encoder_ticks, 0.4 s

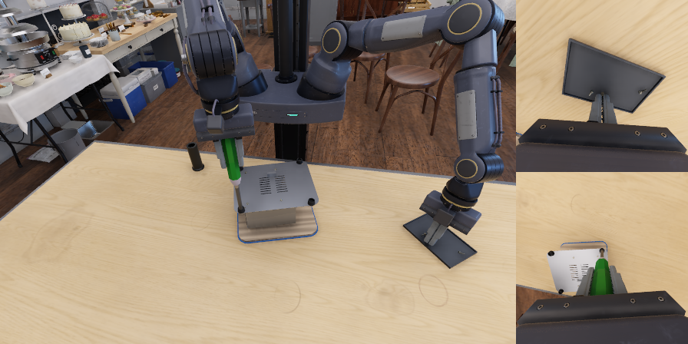R joints -27 58 -6 55 -14 75 6, 588 -3 295, 0 0 -100, 36 -93 0, 27. L joints 48 59 11 73 -16 32 -69, 497 485 17, 21 -15 -96, 58 82 0, 2. Torso joints 594. Camera 1000 199 657, -71 -25 -66, -26 96 -8
1746,2706,1978,2677,1891,2903,2121,27,2596,2722,2168,2880,1868,2414,1258,2,594

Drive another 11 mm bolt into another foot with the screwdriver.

1746,2708,1978,2678,1892,2900,2122,0,2586,2679,2170,2902,1904,2462,1314,0,594
